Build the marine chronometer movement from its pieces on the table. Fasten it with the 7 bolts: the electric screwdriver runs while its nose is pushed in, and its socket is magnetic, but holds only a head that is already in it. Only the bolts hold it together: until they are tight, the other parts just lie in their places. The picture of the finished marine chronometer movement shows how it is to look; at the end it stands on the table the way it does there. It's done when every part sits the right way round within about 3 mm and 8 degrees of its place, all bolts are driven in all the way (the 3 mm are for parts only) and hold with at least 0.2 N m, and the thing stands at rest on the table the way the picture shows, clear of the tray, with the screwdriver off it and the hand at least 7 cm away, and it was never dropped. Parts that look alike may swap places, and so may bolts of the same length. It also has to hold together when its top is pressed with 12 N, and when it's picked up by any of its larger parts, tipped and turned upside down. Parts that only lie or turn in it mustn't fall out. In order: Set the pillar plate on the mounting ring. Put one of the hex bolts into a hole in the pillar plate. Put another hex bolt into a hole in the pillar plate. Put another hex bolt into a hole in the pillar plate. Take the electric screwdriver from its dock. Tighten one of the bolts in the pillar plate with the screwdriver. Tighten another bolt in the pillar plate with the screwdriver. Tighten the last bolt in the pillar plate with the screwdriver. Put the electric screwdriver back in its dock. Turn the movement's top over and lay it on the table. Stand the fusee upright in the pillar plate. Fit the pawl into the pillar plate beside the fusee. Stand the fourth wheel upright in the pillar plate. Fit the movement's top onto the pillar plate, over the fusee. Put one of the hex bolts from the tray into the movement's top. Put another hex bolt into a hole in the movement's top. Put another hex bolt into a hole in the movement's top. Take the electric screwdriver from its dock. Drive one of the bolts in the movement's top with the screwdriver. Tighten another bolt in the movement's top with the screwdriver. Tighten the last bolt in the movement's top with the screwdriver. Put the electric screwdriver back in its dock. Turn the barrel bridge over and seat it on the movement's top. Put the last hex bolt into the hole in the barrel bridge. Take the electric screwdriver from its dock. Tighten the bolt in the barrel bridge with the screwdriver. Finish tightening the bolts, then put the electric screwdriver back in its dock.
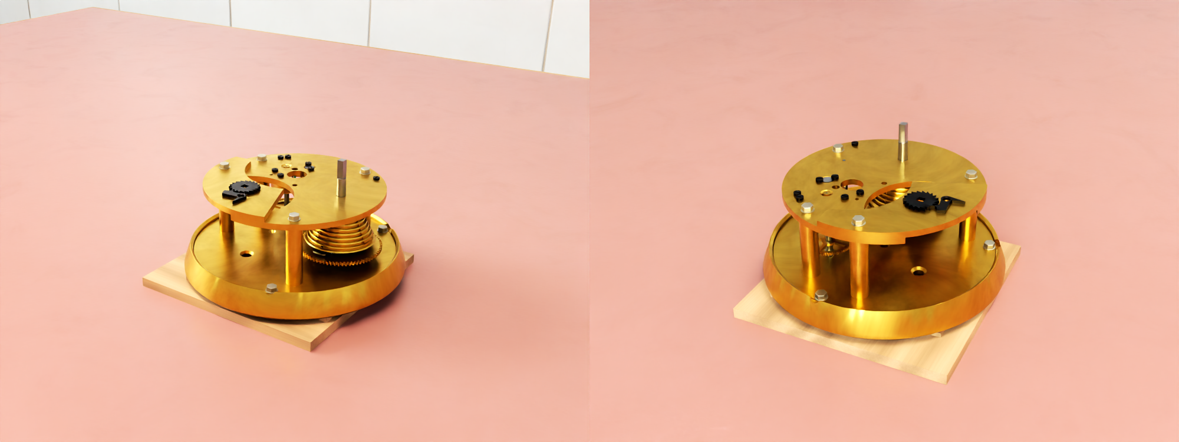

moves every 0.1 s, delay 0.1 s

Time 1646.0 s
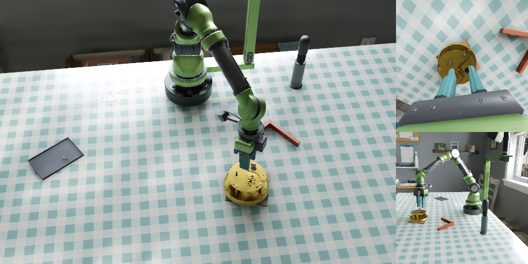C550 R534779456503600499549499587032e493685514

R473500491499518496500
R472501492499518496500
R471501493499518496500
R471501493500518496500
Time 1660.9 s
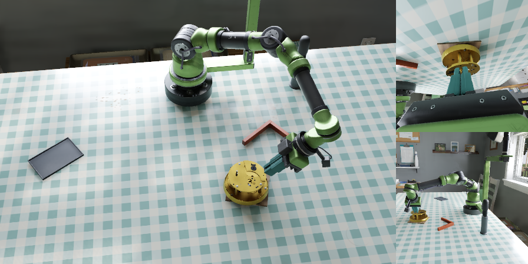C550 R549782451439579498502499400006e555723523

R498504500
hold
hold
hold
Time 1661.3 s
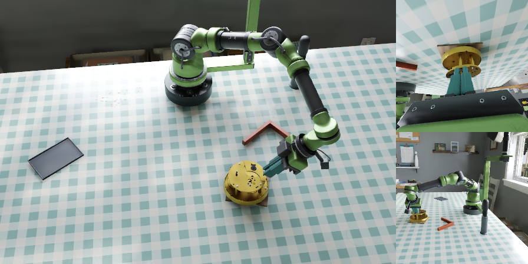C550 R549784451439580498502499400006e555723523

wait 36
Re498497499
hold
R500500499e497497498
R500501500
R500502500e497497498
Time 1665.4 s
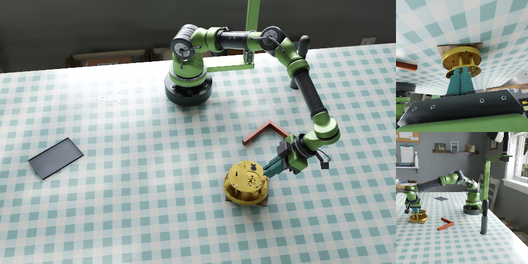C550 R549784451439580498502499400006e554722522

hold
R500502500500499501500e497497497
R500502500
R500502500
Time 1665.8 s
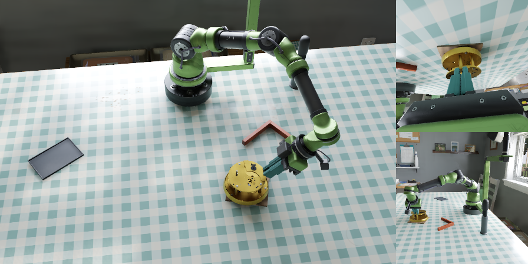C550 R549785451439579498503499400006e553721521

R500502500e497496497
R500502500
R500502500
Re497497497
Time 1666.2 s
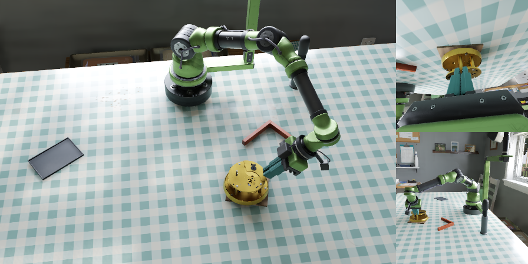C550 R549786451439579498503499400006e552720520

hold
R500503500500500499500
hold
hold
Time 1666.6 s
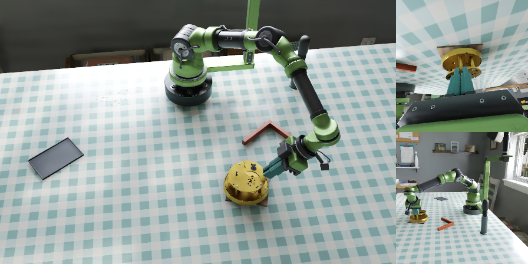C550 R549786451439579498503499400006e551719520

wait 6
R501502501
hold
hold
hold
Re496496497
hold
R500502501
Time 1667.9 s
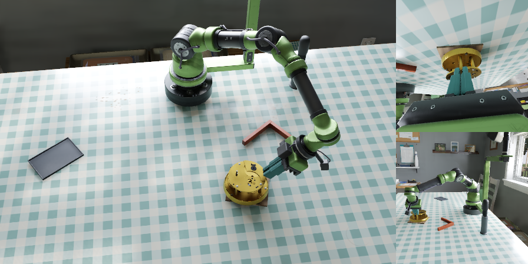C550 R549786451438579497503499400006e551718519

hold
R499502500
hold
R499502499
hold
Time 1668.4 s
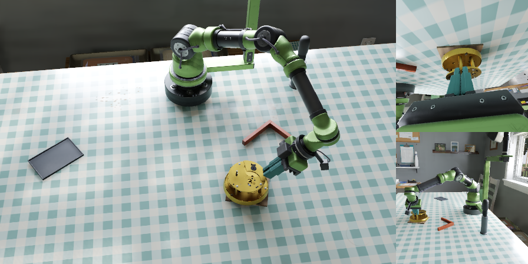C550 R549786451439579498503499400006e550718519

R500502499
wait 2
R501502500
hold
R502502500
R502502501
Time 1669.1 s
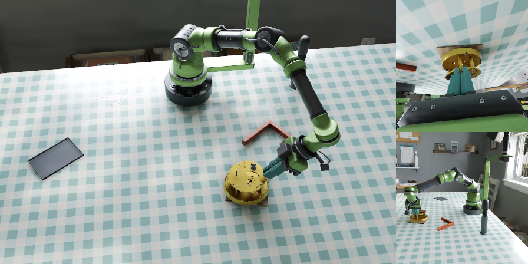C550 R549786451439579498503499400006e550718519

hold
hold
R500502501
hold
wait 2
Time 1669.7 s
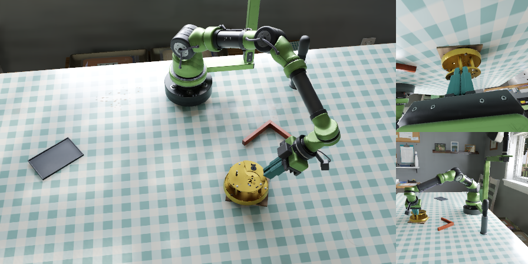C550 R549786451439579497503499400006e550718519

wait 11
R500502502
hold
R500501502
hold
R499501501
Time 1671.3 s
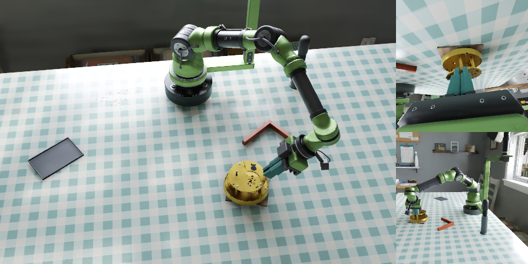C550 R549786452439579498503499400006e550717519

hold
R499500499
hold
R499500498
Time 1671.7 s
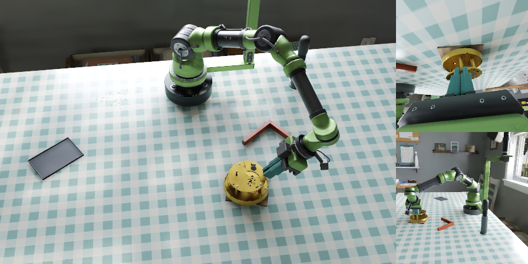C550 R549786452439579498503499400006e550717519

R500501498
hold
R500500498
hold
R501500498
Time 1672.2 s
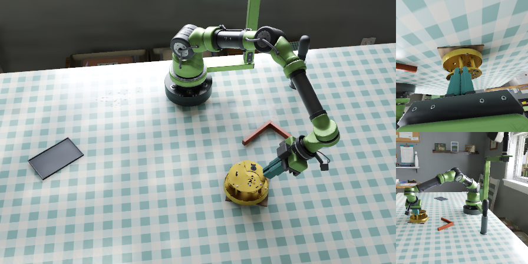C550 R549786451439579498502500400006e550718519

hold
hold
R501499499
hold
R501500499
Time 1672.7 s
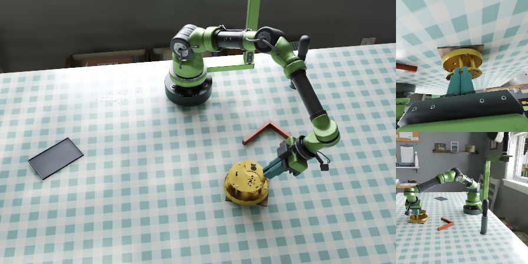C550 R549786451439579498502500400006e550718519

R501500500
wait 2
R500500500
hold
R499500501
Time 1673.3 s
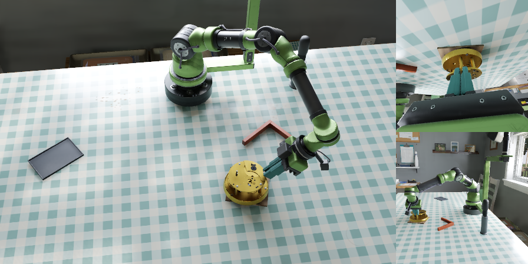C550 R549786451439579498503499400006e550718519

R499500500
R500501499
hold
hold
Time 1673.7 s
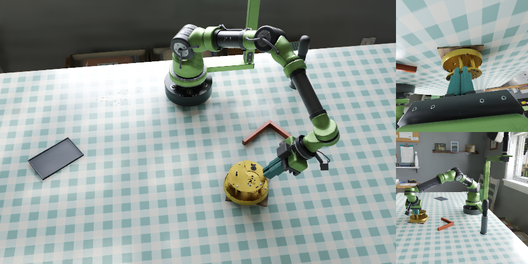C550 R549786451439579498503499400006e550718519

R500500499
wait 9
R500501499
hold
R500501499
R501501499
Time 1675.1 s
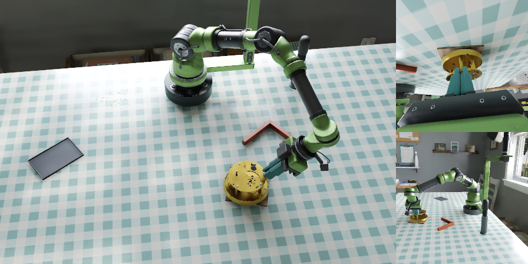C550 R549787451439579498502499400006e550718519

R501502499
hold
hold
R500500499500500500514
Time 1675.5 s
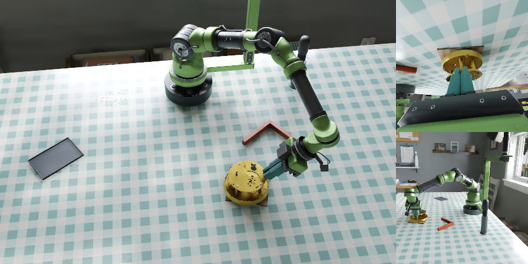C550 R549787451439579498502499400006e550719519

R500500499500500500507
hold
hold
hold
